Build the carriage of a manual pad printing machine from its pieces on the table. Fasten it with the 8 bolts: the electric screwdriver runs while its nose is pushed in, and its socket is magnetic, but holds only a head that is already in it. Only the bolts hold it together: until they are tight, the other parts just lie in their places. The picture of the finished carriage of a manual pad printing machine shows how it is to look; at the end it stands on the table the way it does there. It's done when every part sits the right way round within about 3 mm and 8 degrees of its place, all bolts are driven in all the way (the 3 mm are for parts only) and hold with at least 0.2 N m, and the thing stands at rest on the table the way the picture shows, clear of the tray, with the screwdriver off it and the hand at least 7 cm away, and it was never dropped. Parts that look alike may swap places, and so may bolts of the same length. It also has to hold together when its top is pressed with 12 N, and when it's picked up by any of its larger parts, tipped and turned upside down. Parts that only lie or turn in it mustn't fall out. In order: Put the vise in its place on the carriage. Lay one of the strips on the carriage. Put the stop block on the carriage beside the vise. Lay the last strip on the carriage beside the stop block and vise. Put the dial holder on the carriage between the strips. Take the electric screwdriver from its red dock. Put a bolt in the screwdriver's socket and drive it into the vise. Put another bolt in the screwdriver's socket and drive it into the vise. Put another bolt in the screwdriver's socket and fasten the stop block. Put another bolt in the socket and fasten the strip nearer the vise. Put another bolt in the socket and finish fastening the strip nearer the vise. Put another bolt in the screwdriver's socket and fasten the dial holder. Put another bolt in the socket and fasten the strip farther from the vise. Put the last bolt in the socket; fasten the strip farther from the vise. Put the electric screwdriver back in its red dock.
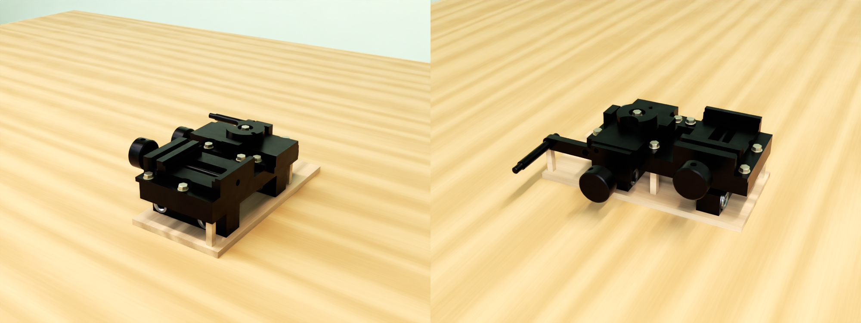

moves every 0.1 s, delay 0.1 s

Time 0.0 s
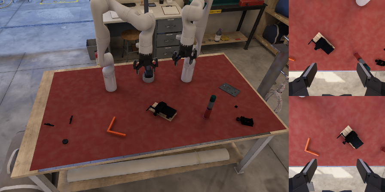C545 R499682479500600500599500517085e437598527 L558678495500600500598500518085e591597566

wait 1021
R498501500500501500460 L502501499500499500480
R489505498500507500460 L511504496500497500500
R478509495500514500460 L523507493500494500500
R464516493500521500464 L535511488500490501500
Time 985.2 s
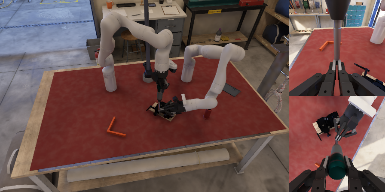C545 R520691454501600499550499413033e454611497 L523739453404526501501499600003e626651487

hold
hold
hold
hold
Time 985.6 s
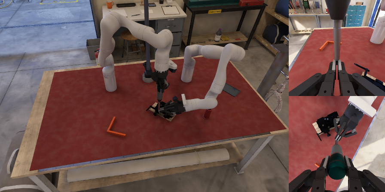C545 R520692454501600499550499413033e454611497 L523739453404526501501499600003e626651487

hold
hold
hold
hold
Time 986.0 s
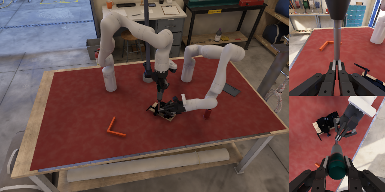C545 R520692454501600499550499413033e454611497 L523739453404526501501499600003e626651487

hold
hold
hold
hold
hold
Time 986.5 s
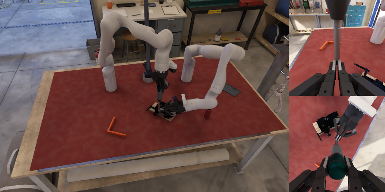C545 R520692454501600499550499413033e454611497 L523739453404526501501499600003e626651487

hold
hold
hold
hold
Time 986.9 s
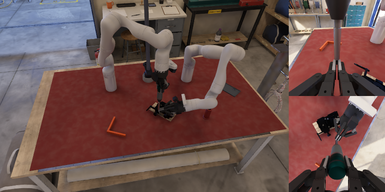C545 R520692454501600499550499413033e454611497 L523739453404526501500499600003e626651487

hold
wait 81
L500498500499500500514
R501502500 L499499500499500500506
R501501500 L499499500500500501500
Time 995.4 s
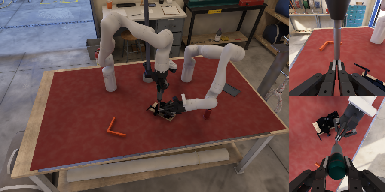C545 R520692454501600499550499413033e454611497 L523739453404527501501499600003e626651487

R501501500
hold
L504502500
L507501500
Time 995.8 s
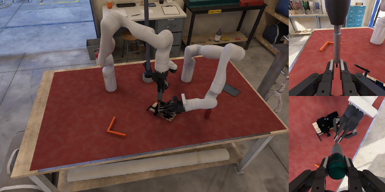C545 R520692454502600499550499413033e454611497 L523738453403526501501499600012e626651487

R500498500 L514501500
L522500500
R497501506 L534501504502499498500
R499505520 L544501511505499495500e512484516
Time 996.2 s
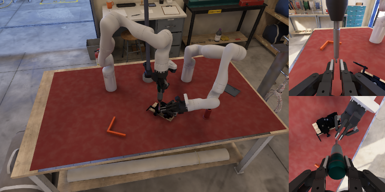C545 R520692454502600499549499413033e454611498 L530738453403526500500499600012e630650490

R498510534 L551504518509497492500
R497515544 L552505523512496490500
R496519548 L549505528513495489500
R496519547 L547505528514494488500e495469525
